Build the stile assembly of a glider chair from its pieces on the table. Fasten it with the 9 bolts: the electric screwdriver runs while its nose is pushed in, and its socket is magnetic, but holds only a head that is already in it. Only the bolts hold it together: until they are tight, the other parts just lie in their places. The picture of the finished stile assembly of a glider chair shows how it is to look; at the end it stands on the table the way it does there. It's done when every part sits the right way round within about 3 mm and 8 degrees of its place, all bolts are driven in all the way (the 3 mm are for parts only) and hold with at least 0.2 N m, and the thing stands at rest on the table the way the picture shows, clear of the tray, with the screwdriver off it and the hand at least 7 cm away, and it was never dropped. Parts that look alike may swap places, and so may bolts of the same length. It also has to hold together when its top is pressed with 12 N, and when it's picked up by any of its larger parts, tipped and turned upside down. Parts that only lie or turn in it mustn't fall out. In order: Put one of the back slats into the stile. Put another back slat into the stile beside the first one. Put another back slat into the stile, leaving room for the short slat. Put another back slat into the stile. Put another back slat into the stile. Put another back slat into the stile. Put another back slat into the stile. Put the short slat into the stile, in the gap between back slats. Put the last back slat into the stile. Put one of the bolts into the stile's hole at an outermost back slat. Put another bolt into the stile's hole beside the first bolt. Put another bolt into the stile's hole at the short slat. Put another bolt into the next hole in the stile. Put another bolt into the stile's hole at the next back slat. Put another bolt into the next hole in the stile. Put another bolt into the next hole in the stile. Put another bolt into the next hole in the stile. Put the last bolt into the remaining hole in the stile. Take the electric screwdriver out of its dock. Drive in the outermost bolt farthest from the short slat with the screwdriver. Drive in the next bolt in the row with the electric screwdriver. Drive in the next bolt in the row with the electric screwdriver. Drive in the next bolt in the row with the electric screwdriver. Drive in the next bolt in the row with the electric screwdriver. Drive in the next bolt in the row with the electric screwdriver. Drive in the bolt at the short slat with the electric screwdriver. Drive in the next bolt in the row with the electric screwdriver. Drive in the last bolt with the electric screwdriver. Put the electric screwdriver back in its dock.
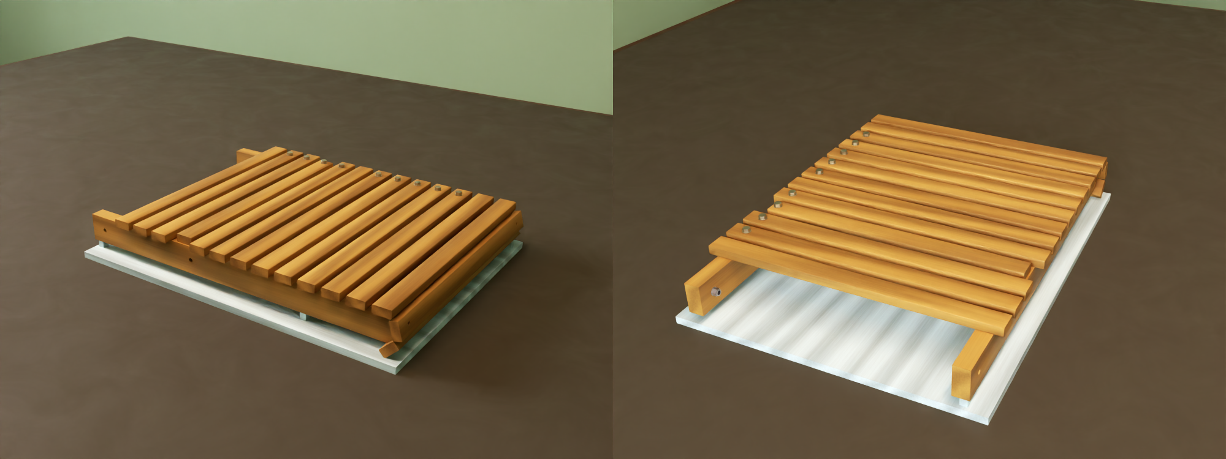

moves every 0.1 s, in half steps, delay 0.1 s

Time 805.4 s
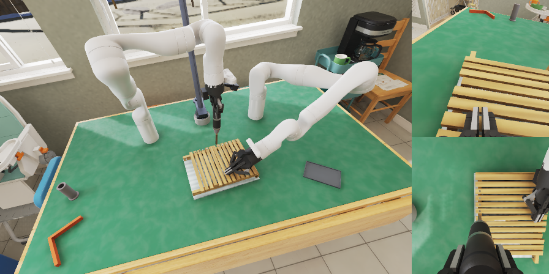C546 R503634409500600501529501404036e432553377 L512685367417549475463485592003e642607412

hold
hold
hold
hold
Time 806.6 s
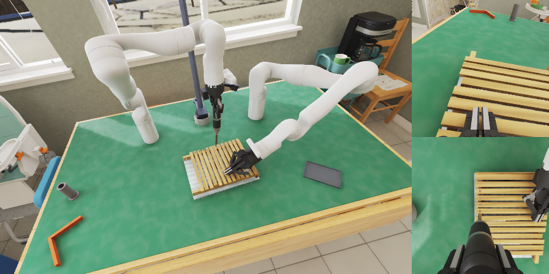C546 R503634409500600501529501404036e432553377 L512685367417549475463485592003e642607412

hold
hold
hold
hold
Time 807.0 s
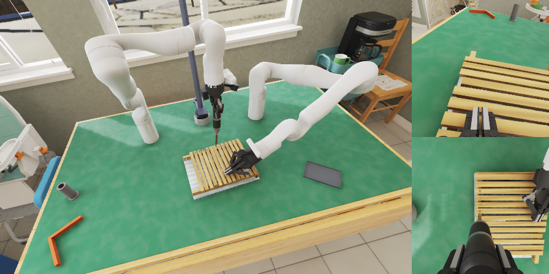C546 R503634409500600501529501404036e432553377 L512685367417549475463485592003e642607412

hold
R498498499
R494498498501500498500
R490498497
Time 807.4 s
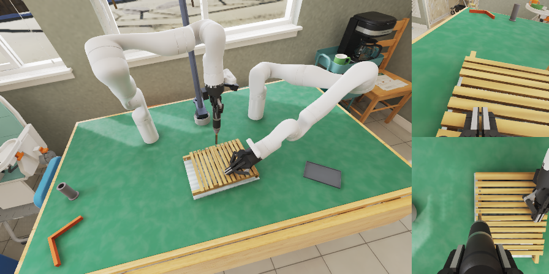C546 R503634409500600501529501404036e432553377 L512685367417549475463485592003e642607412

R488498497501500496500
R488498499
R486496498499500498500
R487496496499500496500
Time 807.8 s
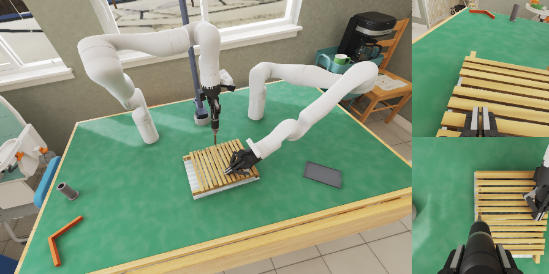C546 R501634408503600501529501404036e427552376 L512685367417549475463485592003e642607412

R487498496
R488498497501500498500
R489496501501500498500
R490498497
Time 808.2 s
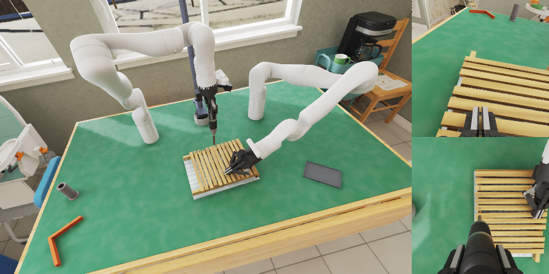C546 R498634408505600501529499404036e423551376 L512685367417549475463485592003e642607412

R494500498501500498500
R496502499
R498504499
hold
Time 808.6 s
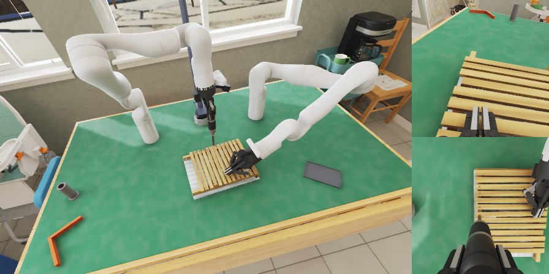C546 R497634408506600501529499404036e420551375 L512685367417549475463485592003e642607412

R500500500
hold
hold
hold
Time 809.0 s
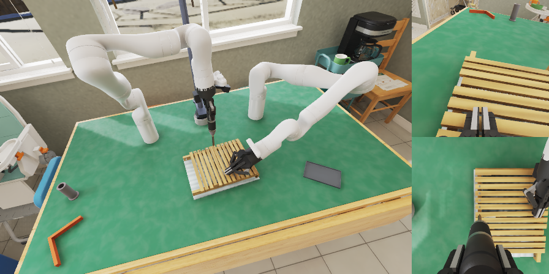C546 R497635407506600501529499404036e421551375 L512685367417549475463485592003e642607412

hold
hold
hold
hold
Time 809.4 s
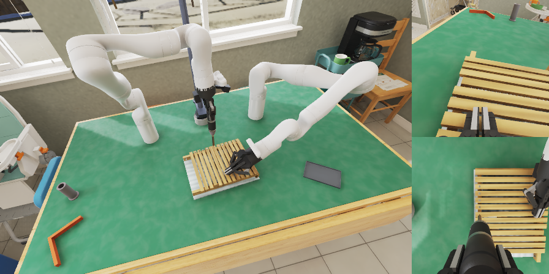C546 R497635407506600501529499404036e421551375 L512685367417549475463485592003e642607412

hold
hold
hold
hold
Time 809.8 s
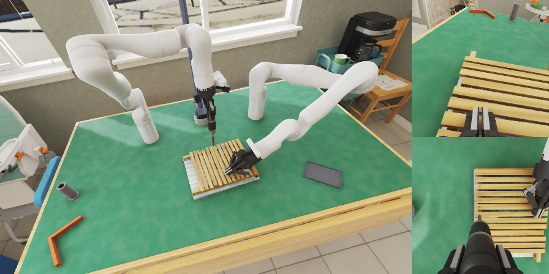C546 R497635407506600501529499404036e421551375 L512685367417549475463485592003e642607412

hold
hold
hold
hold
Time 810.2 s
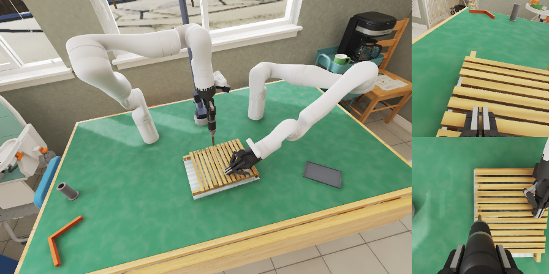C546 R497635407506600501529499404036e421551375 L512685367417549475463485592003e642607412

hold
hold
hold
hold
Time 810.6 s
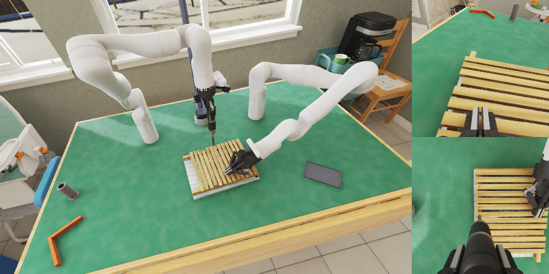C546 R497635407506600501529499404036e421551375 L512685367417549475463485592003e642607412

hold
hold
hold
hold
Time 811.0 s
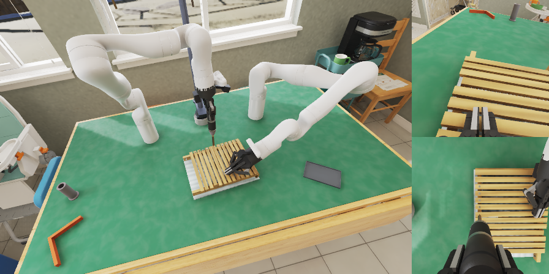C546 R497635407506600501529499404036e421551375 L512685367417549475463485592003e642607412

hold
hold
hold
hold
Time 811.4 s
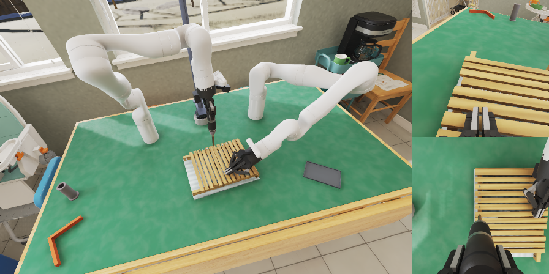C546 R497635407506600501529499404036e421551375 L512685367417549475463485592003e642607412

hold
hold
hold
hold
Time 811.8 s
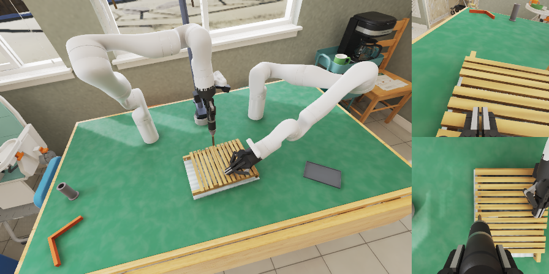C546 R497635407506600501529499404036e421551375 L512685367417549475463485592003e642607412

hold
hold
hold
hold
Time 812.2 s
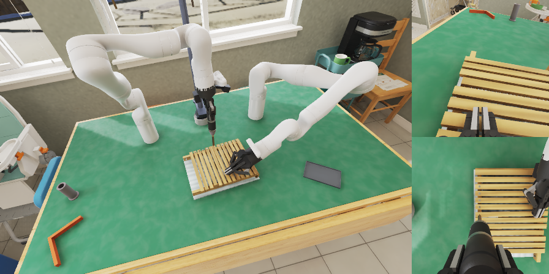C546 R497635407506600501529499404036e421551375 L512685367417549475463485592003e642607412

hold
hold
hold
hold
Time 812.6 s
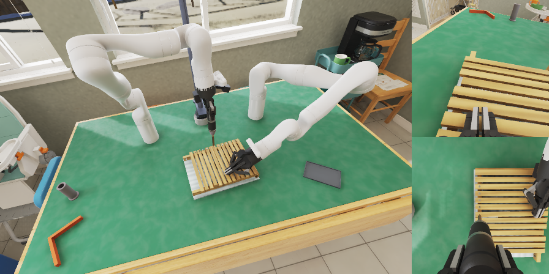C546 R497635407506600501529499404036e421551375 L512685367417549475463485592003e642607412

hold
hold
hold
hold
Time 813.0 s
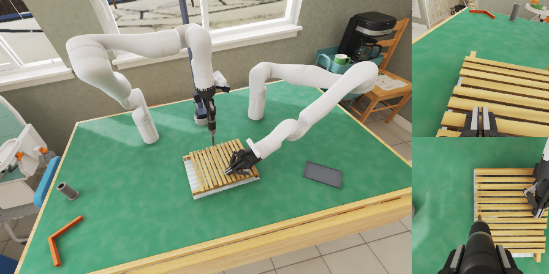C546 R497635407506600501529499404036e421551375 L512685367417549475463485592003e642607412

hold
hold
hold
hold
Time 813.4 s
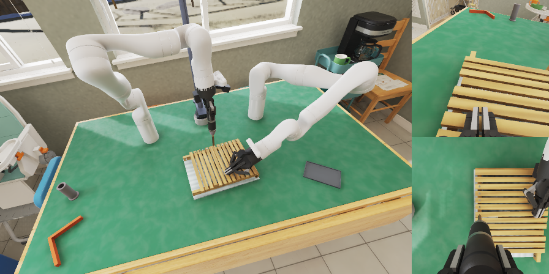C546 R497635407506600501529499404036e421551375 L512685367417549475463485592003e642607412

hold
hold
hold
hold
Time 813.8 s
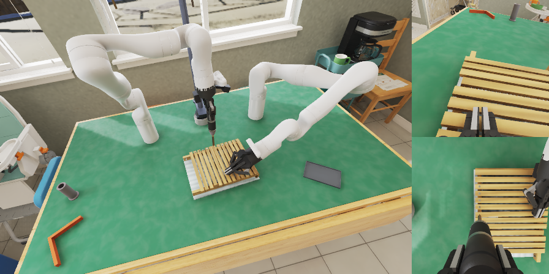C546 R497635407506600501529499404036e421551375 L512685367417549475463485592003e642607412

hold
hold
hold
hold
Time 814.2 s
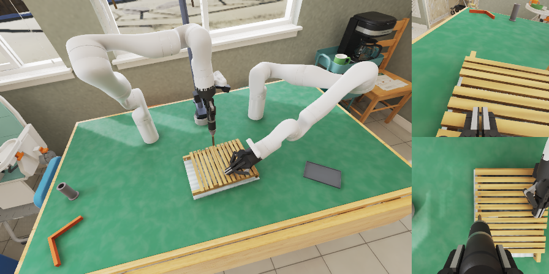C546 R497635407506600501529499404036e421551375 L512685367417549475463485592003e642607412

hold
hold
hold
R502498501
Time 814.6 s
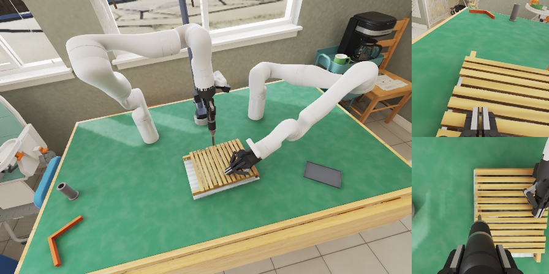C546 R497635407506600501529499404036e421551375 L512685367417549475463485592003e642607412

hold
R502500501
hold
R500502500
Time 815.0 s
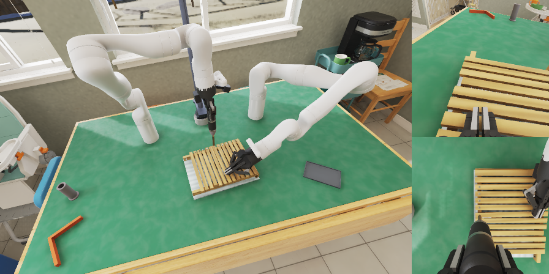C546 R497635408506600501529499404036e421551375 L512685367417549475463485592003e642607412

hold
R500500500
hold
hold
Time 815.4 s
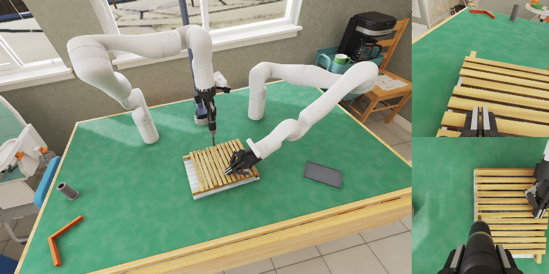C546 R497636408506600501529499404036e421551375 L512685367417549475463485592003e642607412

R500498500
hold
hold
hold
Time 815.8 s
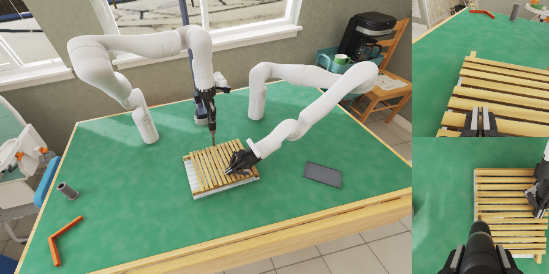C546 R497636408506600501529499404036e421551375 L512685367417549475463485592003e642607412

R500498500
hold
hold
hold
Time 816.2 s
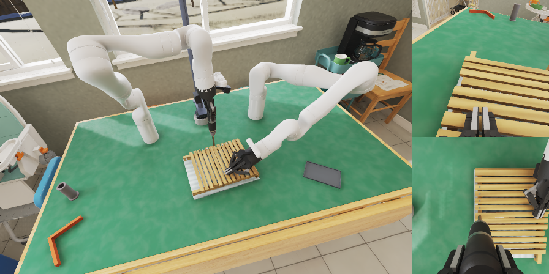C546 R497636408506600501529499404036e421551375 L512685367417549475463485592003e642607412

hold
hold
hold
hold
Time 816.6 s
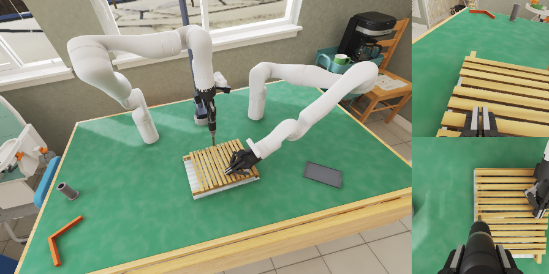C546 R497636408506600501529499404036e421551375 L512685367417549475463485592003e642607412

hold
hold
hold
hold
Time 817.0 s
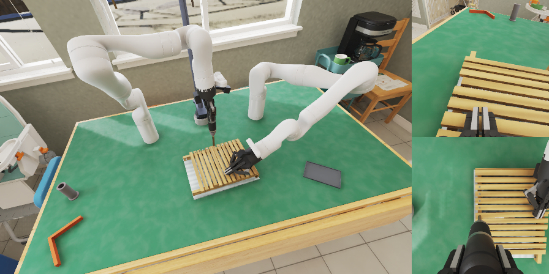C546 R497636408506600501529499404036e421551375 L512685367417549475463485592003e642607412

hold
hold
hold
hold
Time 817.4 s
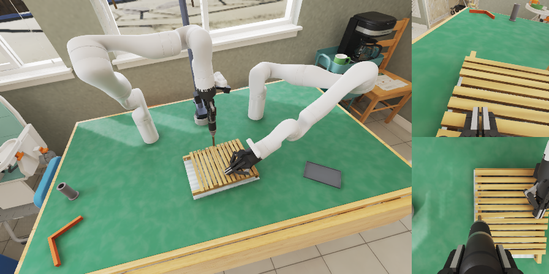C546 R497636408506600501529499404036e421551375 L512685367417549475463485592003e642607412

hold
hold
hold
hold
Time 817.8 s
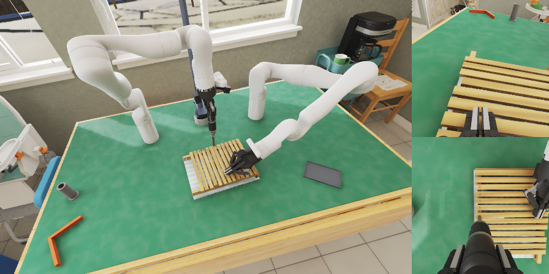C546 R497636408506600501529499404036e421551375 L512685367417549475463485592003e642607412

hold
hold
hold
hold
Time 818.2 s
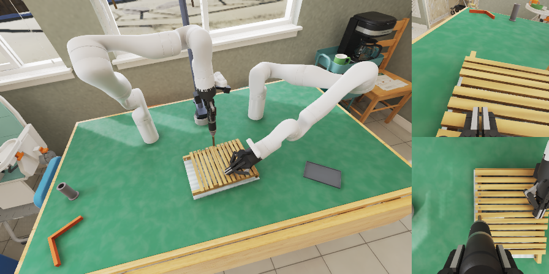C546 R497636408506600501529499404036e421551375 L512685367417549475463485592003e642607412

hold
hold
hold
hold
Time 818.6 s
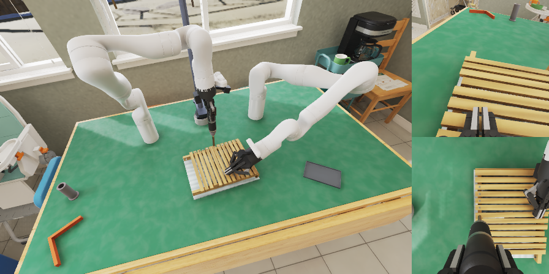C546 R497636408506600501529499404036e421551375 L512685367417549475463485592003e642607412

hold
hold
hold
hold
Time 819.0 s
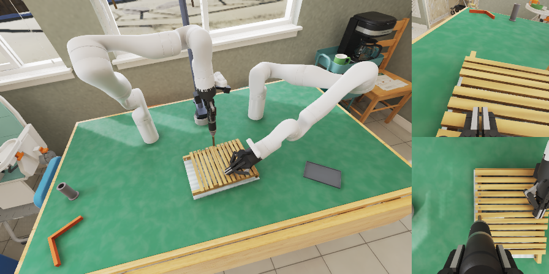C546 R497636408506600501529499404036e421551375 L512685367417549475463485592003e642607412

hold
hold
hold
hold
